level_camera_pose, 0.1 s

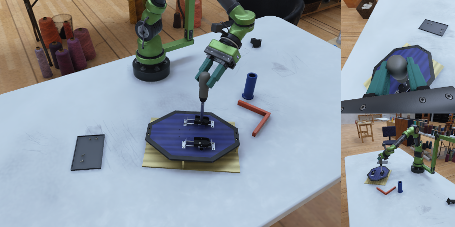R 100 531 718, -56 59 -58, -72 0 70, 34. Camera 768, -1 68 73, 100 1 0
R525633429444559442428500570034

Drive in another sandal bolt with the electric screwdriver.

R525632429444559442428500570024
